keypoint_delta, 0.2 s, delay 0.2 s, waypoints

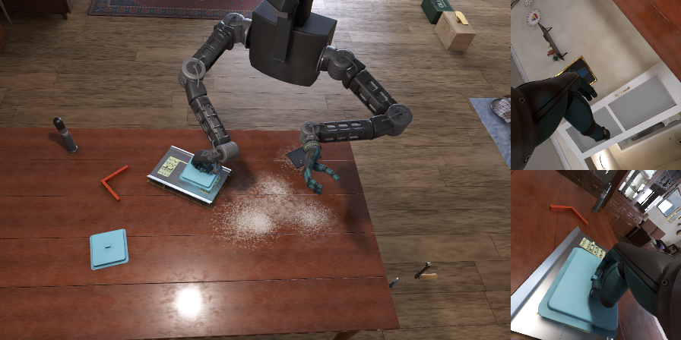R -128 1329 969, -5 100 4, -89 -7 45, 0, tips 17 36 106, 19 54 108, 6 44 65, -10 42 57. L 335 1057 738, 65 1 -76, 76 0 65, 75, tips 15 -2 125, 21 -92 126, 4 -92 126, -13 -93 122. Base. Camera 1419, 6 80 59, 100 -8 0

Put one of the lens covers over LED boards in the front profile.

R515527490502500495502500495t501503498i500497498m500500500r500500500 L500500500496501498504502503t500499499i500500500m500500500r500500500 B500500500
